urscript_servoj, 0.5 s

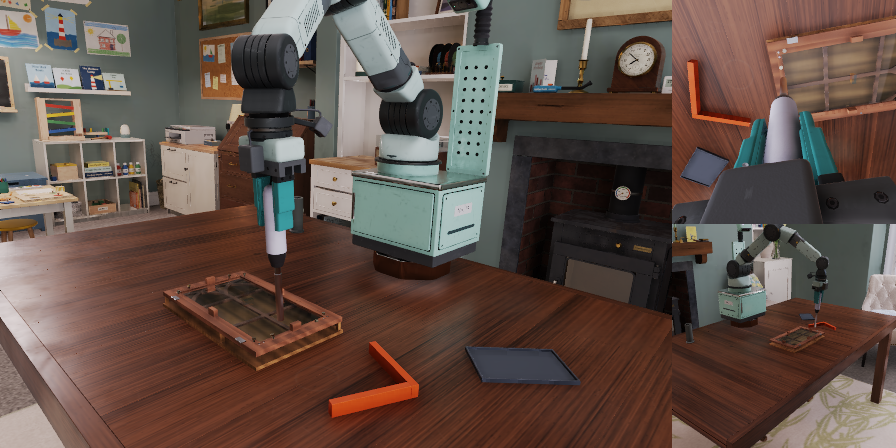R joints -1 45 21 85 -16 57 26, 522 108 226, -7 0 -100, 0 -100 0, 31. Camera 949 649 395, -70 -67 -25, -70 71 3
servoj([-0.0225, 0.7851, 0.3635, 1.4861, -0.2878, 0.9895, 0.4615])
rq_move(171)

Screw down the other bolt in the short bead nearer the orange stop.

servoj([-0.0315, 0.7816, 0.3462, 1.5070, -0.3124, 0.9071, 0.4778])
rq_move(255)
